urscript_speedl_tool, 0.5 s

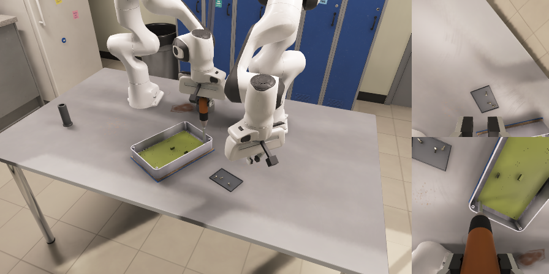R -14 636 1101, 2 100 0, -93 2 37, 36. L 152 661 773, 0 100 0, -92 0 -40, 16. Camera 880, 0 59 81, 100 1 0

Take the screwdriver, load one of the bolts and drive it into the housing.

speedl(in_tool([-0.002, 0.005, 0.000, 0.00, 0.00, 0.00]), a=5) # right
rq_move(254) # right
speedl(in_tool([0.000, 0.000, 0.000, 0.00, 0.00, 0.00]), a=5) # left
rq_move(205) # left
